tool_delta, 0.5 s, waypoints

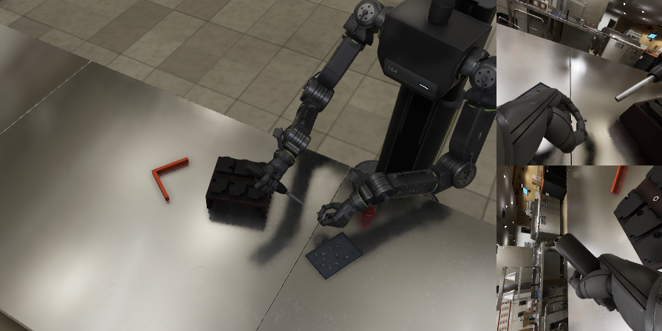R 41 1104 844, -9 -21 -97, -75 65 -7, 0, tips 29 54 86, 16 30 60, 5 28 60, -8 25 57, -18 24 55. L 211 1260 868, -74 55 38, 32 -20 92, 0, tips 15 -34 91, 16 -44 92, 5 -36 57, -8 -35 50, -18 -34 45. Base. Camera 1326, 0 76 65, 100 0 0

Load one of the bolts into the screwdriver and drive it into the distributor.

R500502501494499500500t499509494i501507485m500509487r499512485l499511482 L541499509501502498501t500498499i500502498m500500500r499500500l500500499 B500500500
